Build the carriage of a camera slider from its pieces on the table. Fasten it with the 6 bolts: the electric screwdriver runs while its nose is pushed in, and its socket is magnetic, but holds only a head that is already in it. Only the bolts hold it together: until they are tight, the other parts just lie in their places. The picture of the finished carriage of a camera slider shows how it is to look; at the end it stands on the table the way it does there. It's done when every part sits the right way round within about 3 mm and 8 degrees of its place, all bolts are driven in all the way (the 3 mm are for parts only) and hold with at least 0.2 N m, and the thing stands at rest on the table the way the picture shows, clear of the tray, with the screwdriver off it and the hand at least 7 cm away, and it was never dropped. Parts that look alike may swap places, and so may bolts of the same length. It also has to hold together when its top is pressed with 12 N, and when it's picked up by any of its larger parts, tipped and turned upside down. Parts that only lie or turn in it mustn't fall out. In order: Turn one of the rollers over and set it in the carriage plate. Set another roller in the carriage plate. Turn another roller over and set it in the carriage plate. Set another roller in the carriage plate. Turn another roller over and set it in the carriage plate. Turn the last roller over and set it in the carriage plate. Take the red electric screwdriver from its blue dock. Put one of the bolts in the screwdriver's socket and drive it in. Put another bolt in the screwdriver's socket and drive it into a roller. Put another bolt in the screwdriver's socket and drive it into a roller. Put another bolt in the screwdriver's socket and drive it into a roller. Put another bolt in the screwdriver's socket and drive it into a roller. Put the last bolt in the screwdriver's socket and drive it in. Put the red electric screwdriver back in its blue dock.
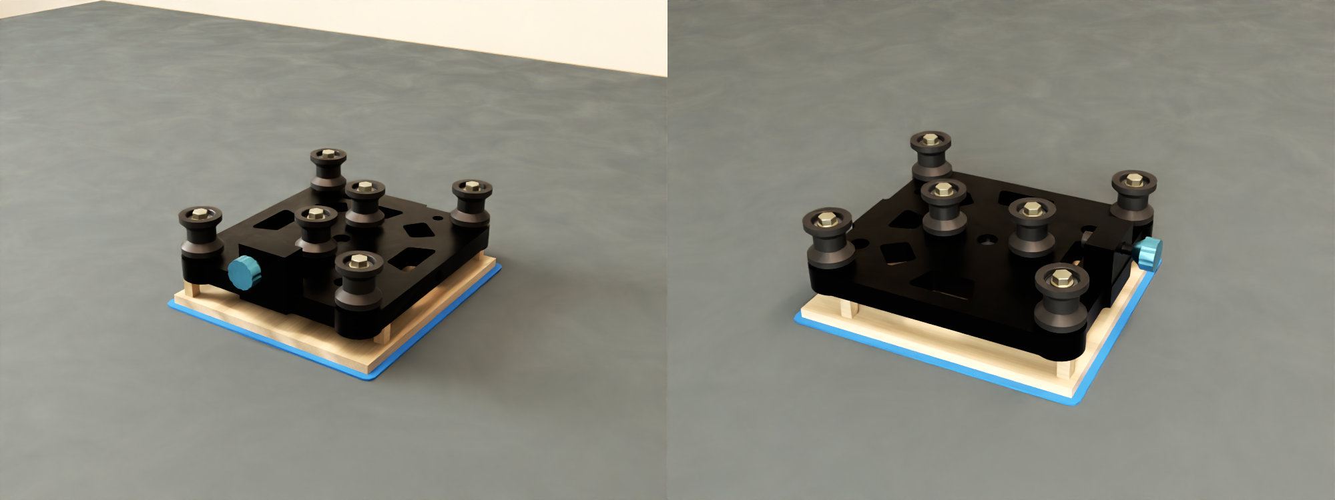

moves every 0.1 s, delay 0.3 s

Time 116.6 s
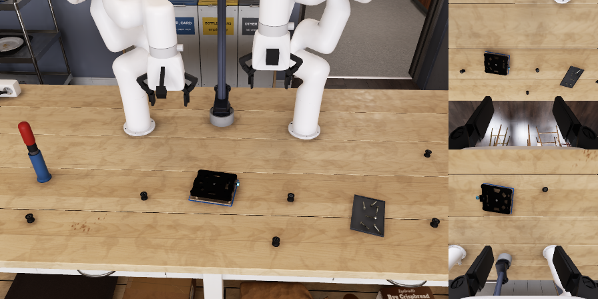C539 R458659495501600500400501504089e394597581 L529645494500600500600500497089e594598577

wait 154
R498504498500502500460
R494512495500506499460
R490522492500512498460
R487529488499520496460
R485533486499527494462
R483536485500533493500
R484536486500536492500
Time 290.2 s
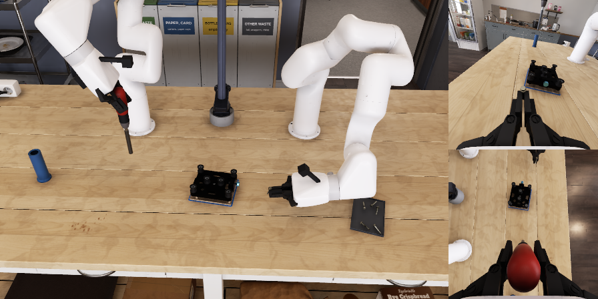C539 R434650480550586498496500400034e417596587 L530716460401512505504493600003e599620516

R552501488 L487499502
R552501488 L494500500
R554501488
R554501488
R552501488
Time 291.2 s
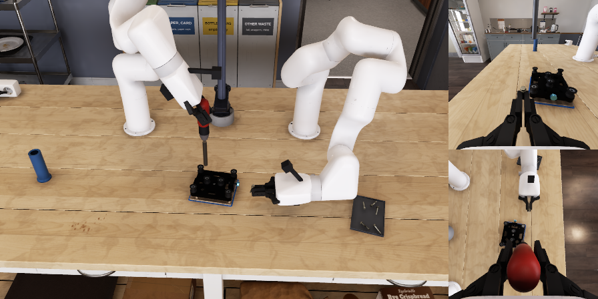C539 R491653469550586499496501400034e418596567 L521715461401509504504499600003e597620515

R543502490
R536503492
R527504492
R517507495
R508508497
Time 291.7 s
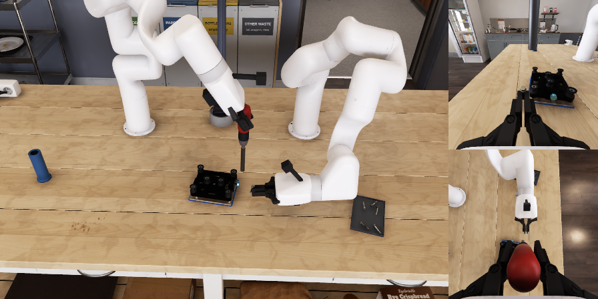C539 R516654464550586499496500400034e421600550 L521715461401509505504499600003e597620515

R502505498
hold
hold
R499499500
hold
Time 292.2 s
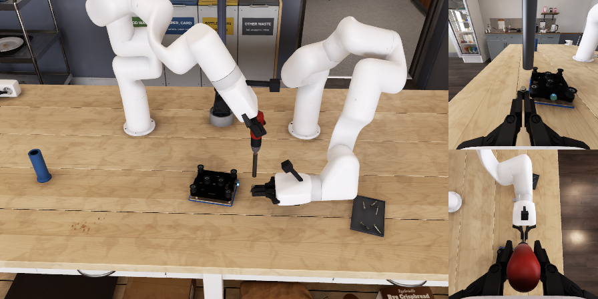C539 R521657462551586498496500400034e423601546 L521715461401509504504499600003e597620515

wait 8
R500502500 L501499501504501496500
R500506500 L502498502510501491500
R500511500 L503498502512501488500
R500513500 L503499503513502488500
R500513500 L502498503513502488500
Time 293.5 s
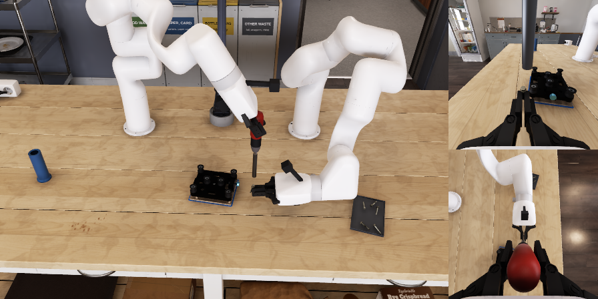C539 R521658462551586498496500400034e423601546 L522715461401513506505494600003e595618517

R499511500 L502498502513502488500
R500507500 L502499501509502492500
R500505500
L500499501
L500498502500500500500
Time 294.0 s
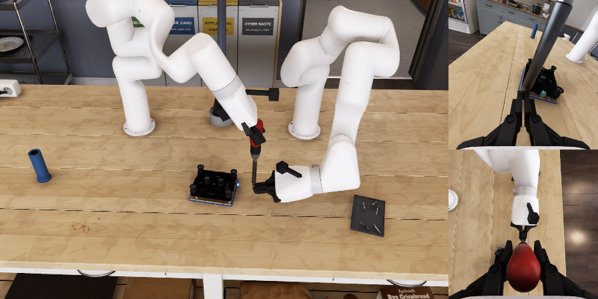C539 R521664462551586498496500400034e423602545 L523714462406532514504470595003e589612522

L501498503
L500499503
L500499502494500501500
R499501499 L500499499488500501500
L500499497484500501500
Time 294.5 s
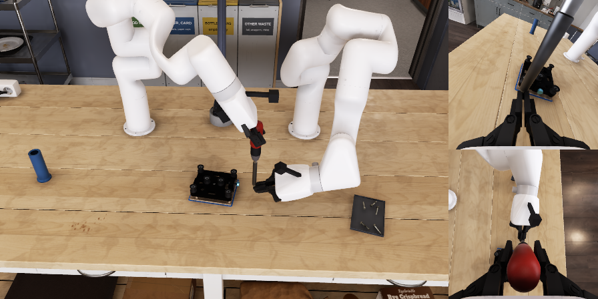C539 R521665463551586498496500400034e423602545 L524715464407533515504468595003e589612522

L500499497483500501500
L500499497485500501500
L500499497489500501500
L500499498494500501500
hold
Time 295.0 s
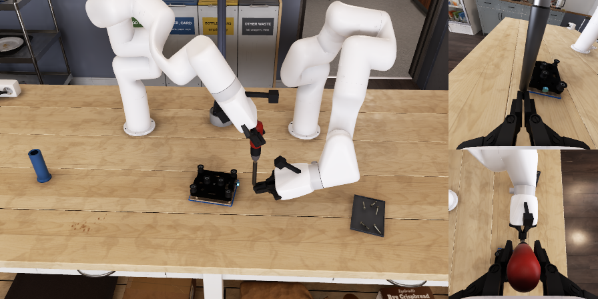C539 R521665462551586499496501400034e423602545 L523715463407535507504491600003e589609525

hold
hold
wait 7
L500499500500501500500
R500500500500497501500 L500499499500505501500
R500500500500493500500 L500499499500509501500
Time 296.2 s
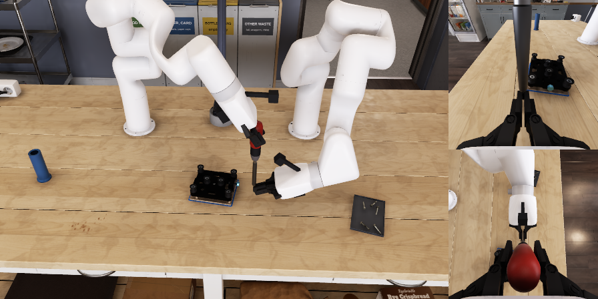C539 R521665462551586498496500400034e423602545 L523715462406535504504499600003e589609525

R500500501500489500500 L500499498500513500500
R500499501501487501500 L499499498500517501500
R500500501500486500500 L499499498500520501500
R500501501501486499500e498508483 L501500498500520500500
R499500500501486500500 L499499498500519500500
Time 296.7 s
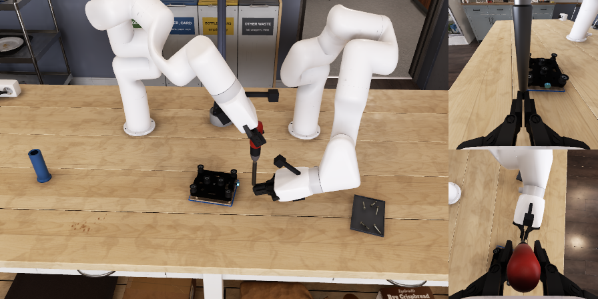C539 R521665462550587505510500401034e423603541 L523714461409535522523500597003e590614519

R499500500501486500500 L499500498500519500500
R500500500501486500500 L500500498501518501500
R500500500500486500500 L500500498500518500500
R500498501500486500500 L499500498500519500500
R499499500501488500500 L498501499500518500500
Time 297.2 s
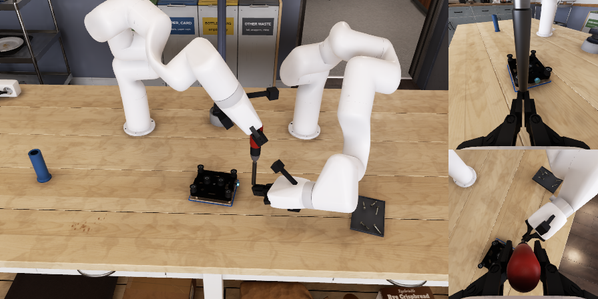C539 R521665463547586518536500407034e423608533 L522714460422534552556500583003e589625509

R499501499501493499500 L499501499501510500500
hold
R501500500 L500500499500500500500
hold
hold
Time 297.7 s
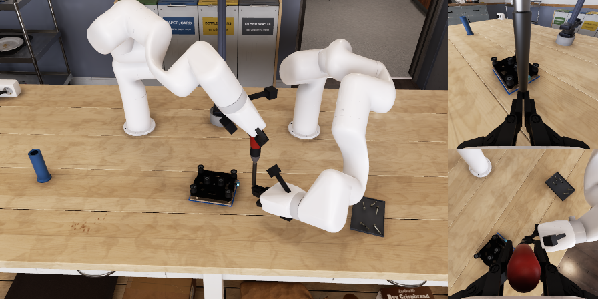C539 R521666463544586526551500414034e424612528 L522715459436534569573499568003e585635502

R500500500
hold
hold
L500499500
hold
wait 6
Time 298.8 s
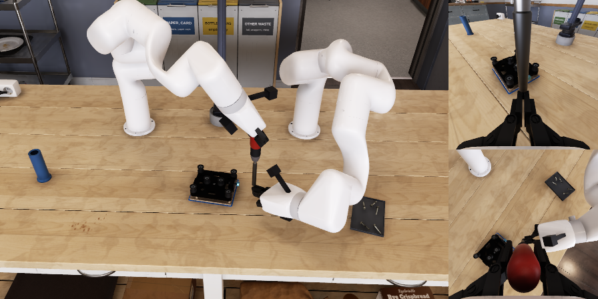C539 R521666463544586526551500414034e425612528 L522715459437535569573499568003e585635502

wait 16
L500499500500500501514
L500500500500500500508
L500500500500500500500
hold
hold
hold
hold
R497498502500504501500 L504501496
R492498505499511501500 L511502489500500500496
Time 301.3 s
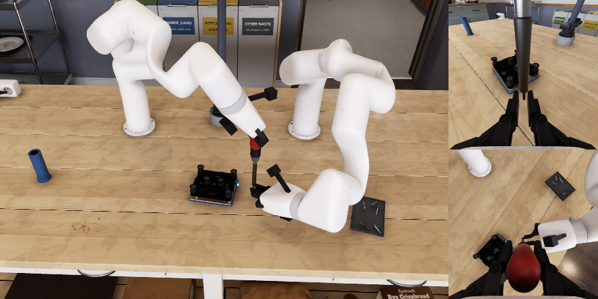C539 R521666463544586526551500414034e425612528 L522714459436535569573499568014e585635502

R487498507499521501500 L524502485501500496500
R484499509499531501500 L537503486502499491500
R479500512499532500500 L544503491503497484506
R473499516499527499500 L548503498504496476500
R467500518500518499500 L548501503504494470500e493474513
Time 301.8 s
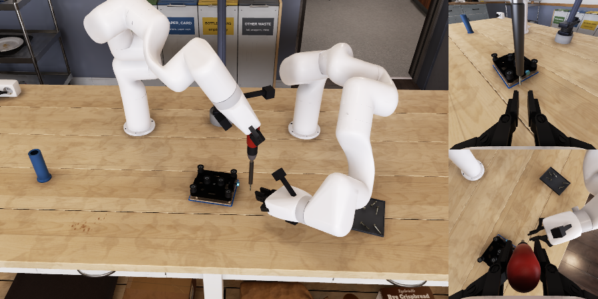C539 R518665465547587518536500407034e422606536 L527715456437536569573497568014e586638501

R466499521500507500500 L548501507503491467500
R464498522 L547501508502489465500
R465498522 L546501507501487464500
R469499520 L542501508499486464500
R471501518 L543501508497484464500
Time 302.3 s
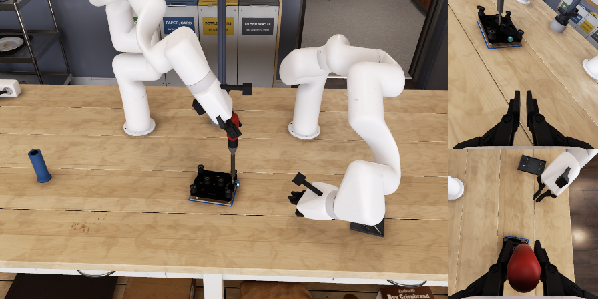C539 R501666475551586497496499400034e419595571 L556717456454560565551458575010e585626508

R477504513 L542500507495482465500
R485509509 L543502509493481466500
R493511506 L544500508490480467500
R497510502 L545500508489479469500
R500506501 L546502509488479472500
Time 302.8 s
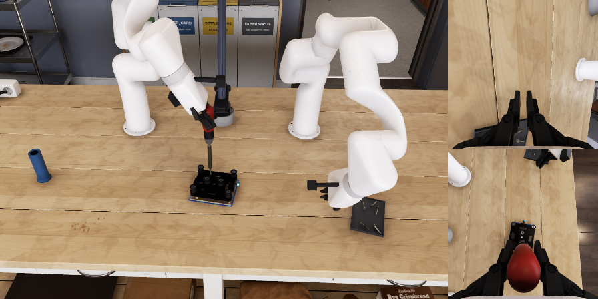C539 R486667484551586498496499400034e419596585 L580718460483583553492445583010e579612521

L545503509486481475500
L545505509486483479500
L538508507489487484500
L530514506492490488500
L519518503494495493500
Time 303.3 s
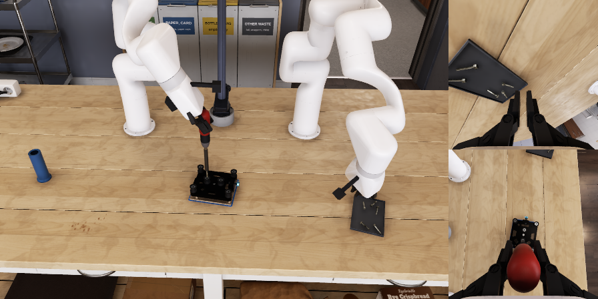C539 R485671485550586498496500400034e419596585 L605718464512594533439481577010e578603534

L510519502497498496500
L504515501499499498500
L500509499
hold
hold
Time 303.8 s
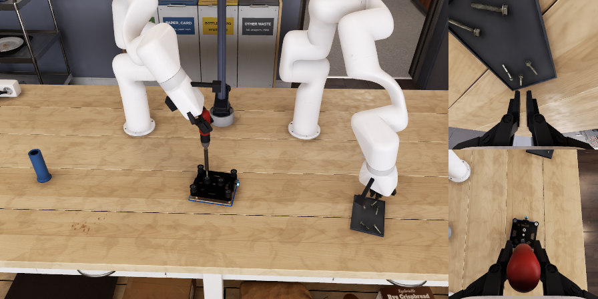C539 R485671485550586498496500400034e419596585 L617726467523594525428499569010e579604532

hold
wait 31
R499501500
R498503500
R498503501
R499502500
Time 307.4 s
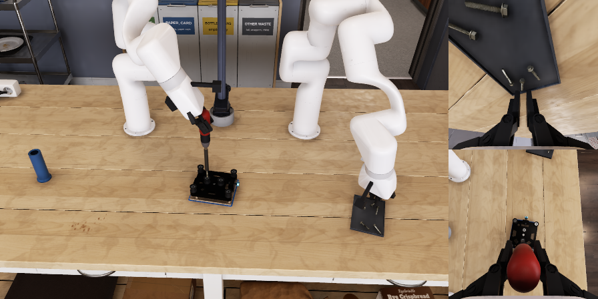C539 R485671485550586498496499400034e419596585 L617727466524594525428500570010e579604532

R500501500
R500501501
R500501501
R500502500
R500503500
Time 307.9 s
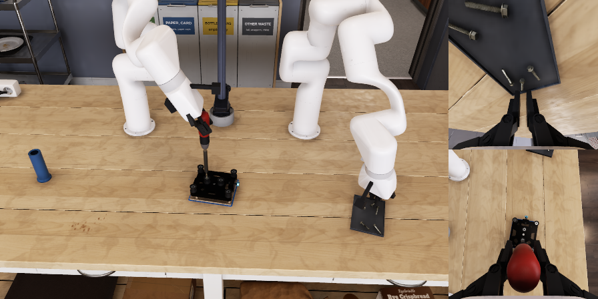C539 R484673485550586498496500400034e419596584 L617727466524594525428500570010e579604532

R500504500
R500504500
R499505500
R500505501
R500505502
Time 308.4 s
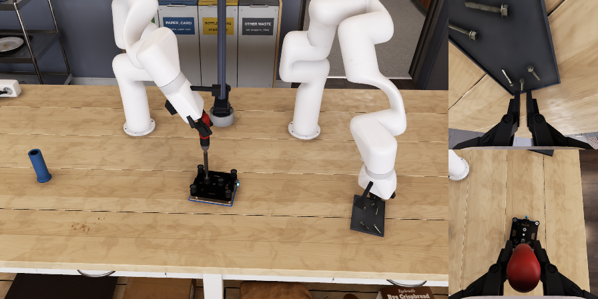C539 R484675485550586498496500400034e419596584 L617727466524594525428500570010e579604532

R501504502
R500503500
hold
R499501500
R500501500
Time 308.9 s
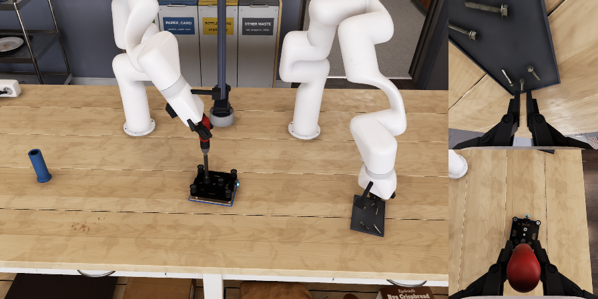C539 R485677486550586498496500400034e419596583 L617727466524594525428500570010e579604532

R500501500
R500499500
hold
hold
hold
hold
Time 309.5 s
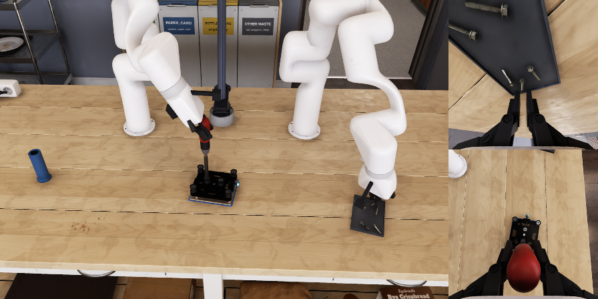C539 R484678486550586498496500400034e419596583 L617727466524594525428500570010e579604532

hold
hold
hold
hold
hold
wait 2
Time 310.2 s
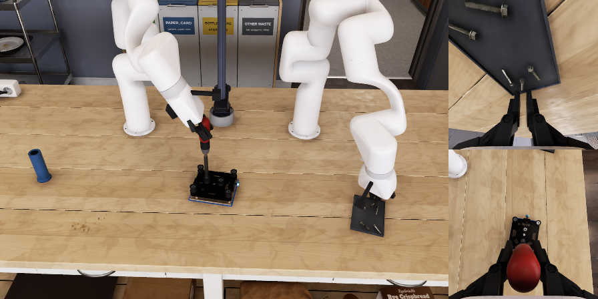C539 R485678486550586498496500400034e419596583 L617727466524594525428500570010e579604532

hold
R500500500
hold
R500501500
R500501499
hold
R500501499
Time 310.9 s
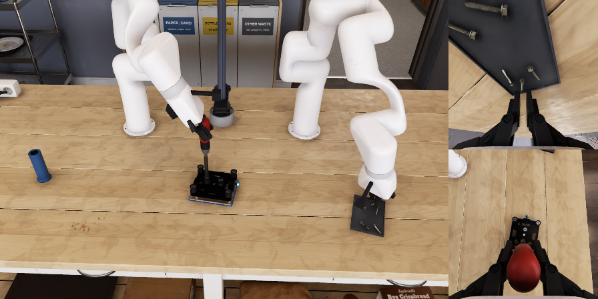C539 R485678486550586498496499400034e419596583 L617727466524594525428500570010e579604532

R500501499
hold
hold
R500501501
hold
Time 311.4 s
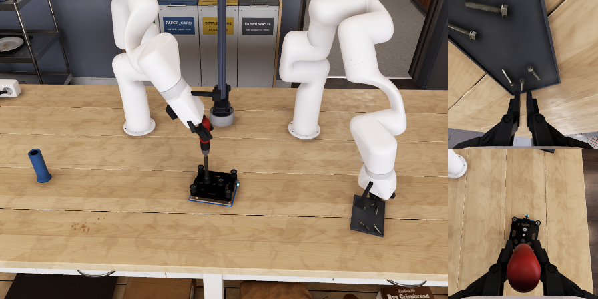C539 R485678485550586498496500400034e419596582 L617727466524594525428500570010e579604532

R499501501
hold
hold
hold
hold
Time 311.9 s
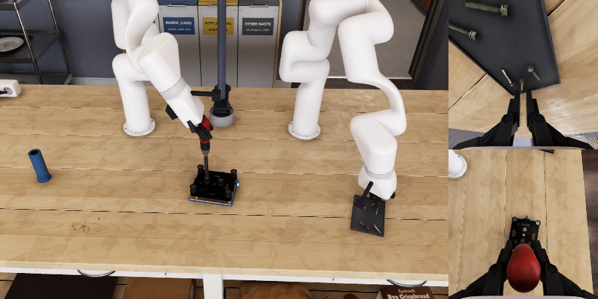C539 R484678485551586497496499400034e419596583 L617727466524594525428500570010e579604532

R500502501
R500504501
R500505501
R500505501
R500505501
R500505501
R500506501
hold
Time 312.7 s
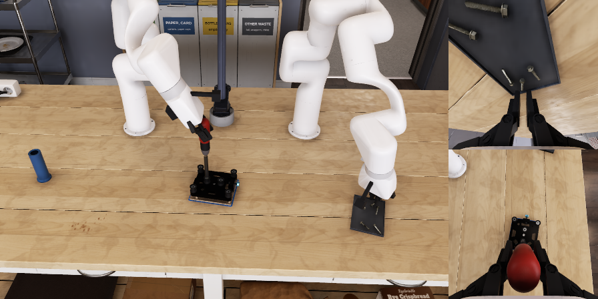C539 R484679485551586497496499400034e419596583 L617727466524594525428500570010e579604532

hold
R500506502
hold
hold
hold
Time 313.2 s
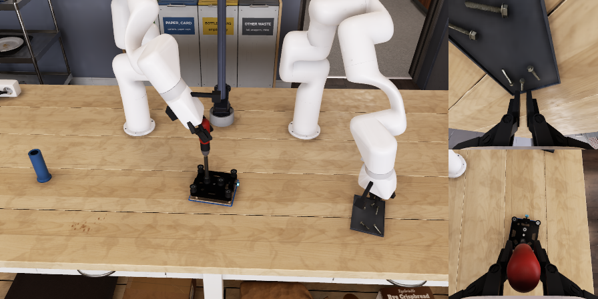C539 R484679485551586497496499400034e419596582 L617727466524594525428500570010e579604532

hold
hold
hold
R500506501
hold
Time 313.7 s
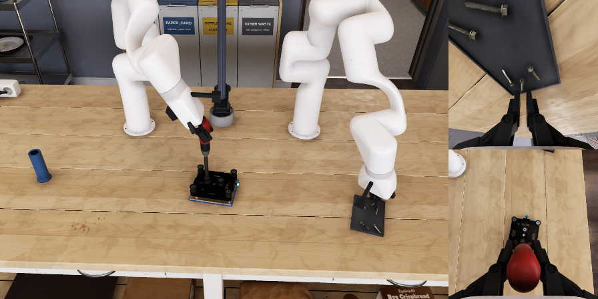C539 R485679485551586497496499400034e419596583 L617727466524594525428500570010e579604532

hold
L500502500502500498500
R499506501 L500504500503501497500
L500506500504502496500
L501505500504501495500
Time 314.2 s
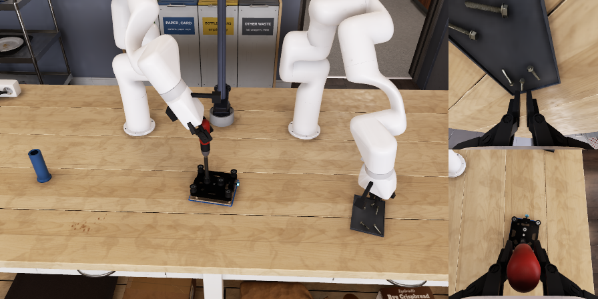C539 R485680485551586497496499400034e419596582 L617727466524594525428500569010e579604531

R500506501 L500506501503501497500
L501505501
L501504500
L499504499
R500506501 L500505500
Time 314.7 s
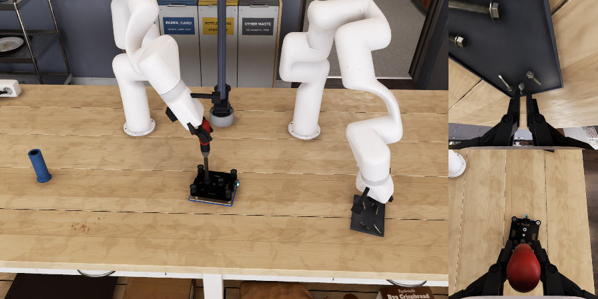C539 R484680485551586497496499400034e419596582 L617730467530591530430500571010e577607527

L500500500
hold
hold
hold
hold
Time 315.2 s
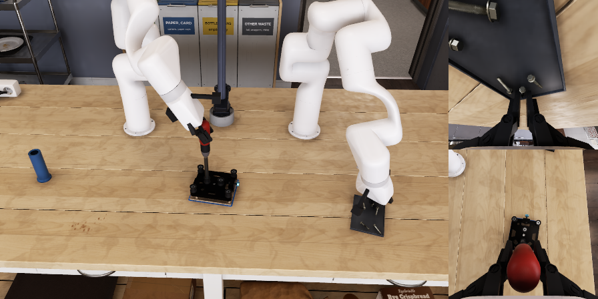C539 R484680485551586498496499400034e419596582 L617731467530590530430500571010e577607527

hold
hold
R500506502
L500500499496500504500
L500500499493500507490
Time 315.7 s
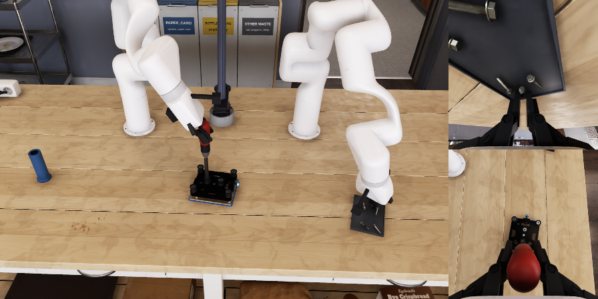C539 R485680485551586497496499400034e419596582 L617731467530591530430500571010e577607527

hold
R499506501
hold
hold
hold
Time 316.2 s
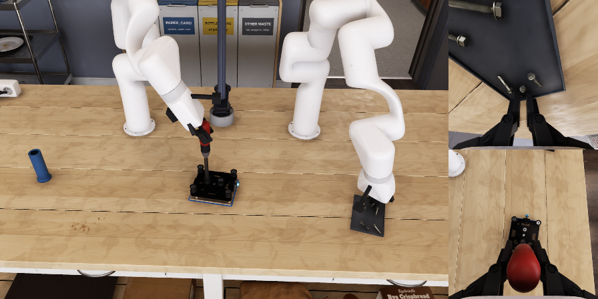C539 R485681485551586497496499400034e419596582 L617731466524594524430500571010e579605529

hold
hold
hold
hold
hold
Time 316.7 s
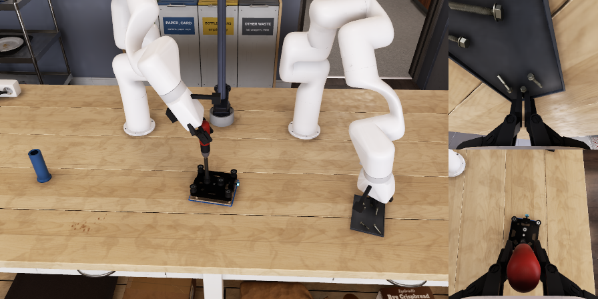C539 R484681485551586497496499400034e419596582 L617731466524594524430500571003e579605529

hold
hold
hold
hold
hold
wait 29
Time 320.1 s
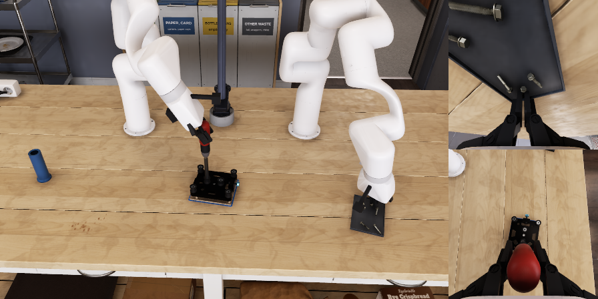C539 R484681485551586497496499400034e419596582 L617731466524594524430500571003e579605529

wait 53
R500502502 L499494500
R500495502 L499484500
R501485501 L491473499500500503500
R503474499 L479469499501501507500
R510465493 L463473497502504512500
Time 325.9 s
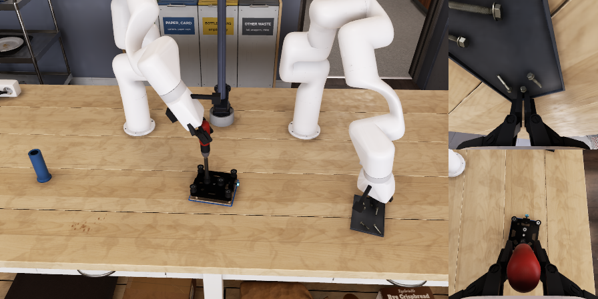C539 R484680485551586497496499400034e419596583 L617729467524594524430500571003e579604532

R517470487 L452483498503505518500
R525479483 L446492498503507525500
R530485480 L447496497502508529500
R532491479 L446499496500508532500
R533493479 L445499496498508534500
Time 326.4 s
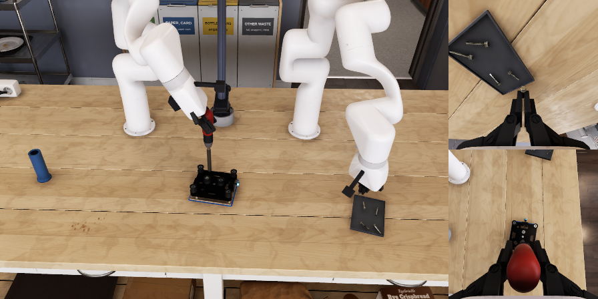C539 R490668482550587498496500400034e419596579 L600717466506596526436484575003e579601539

R533493479 L446499497496508534500
R531494479 L448498497495508534500
R529494481 L447498496493507535500
R525495484 L448498496492505533500
R521495486 L446498497491504531500
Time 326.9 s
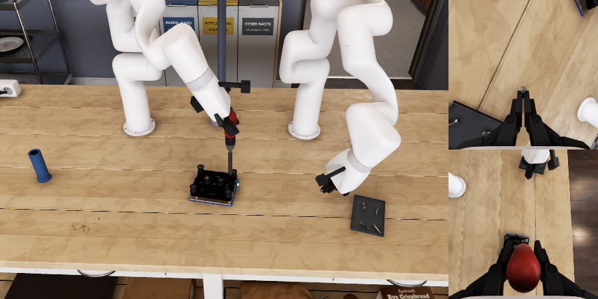C539 R507664471550587498496500400034e419597559 L571716464456586526467457584003e581603534

R516497489 L447497497490502529500
R512497491 L451498497491501524500
R509497494 L454498498493500519500
R505498497 L461498500495500512500
L469498501497499507500
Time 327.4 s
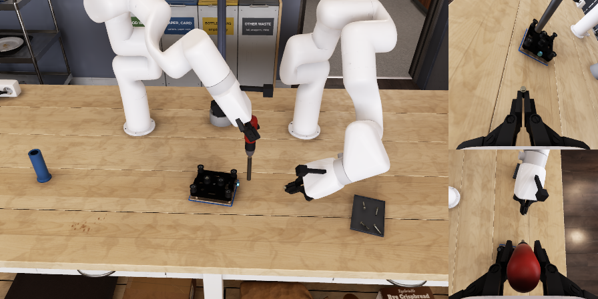C539 R519662463550586498496500400034e421601546 L542715462418554520498462593003e584608526

L475499501
L484500501
L490500501
hold
hold
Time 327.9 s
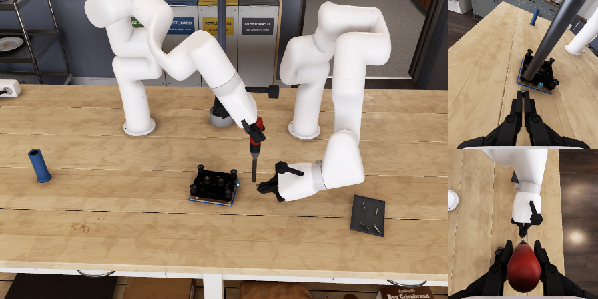C539 R521662462550586498496500400034e422602545 L525714462411541517504469595003e582609524

hold
L500500500
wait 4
R500501500
R500504500
R500506500
R500507500
R500505500
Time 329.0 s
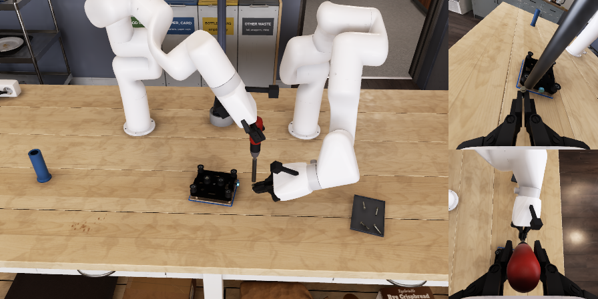C539 R521662462550586498496500400034e422602545 L523714462411541517504468595003e582609524

R500504500
R500503500 L500499501
L500499502
L500498503
L500498503
